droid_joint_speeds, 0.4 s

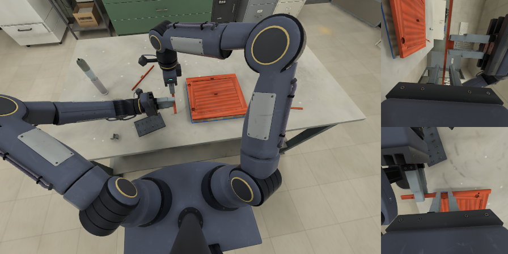R joints -20 42 16 79 -28 75 -45, 481 2 200, -1 1 -100, 100 0 -1, 17. L joints 35 52 34 111 57 54 -56, 422 8 183, 0 -100 0, 0 0 100, 23. Torso joints 455. Base. Camera 36 -9 689, 45 -7 -89, -16 -99 0

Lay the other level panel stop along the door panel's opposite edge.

[0.00, -0.01, 0.00, 0.02, -0.01, -0.02, 0.01, 1.00, 0.14, -0.17, -0.09, -0.02, -0.16, 0.21, 0.12, 0.79, 0.000, 0.000, 0.000, 0.000]
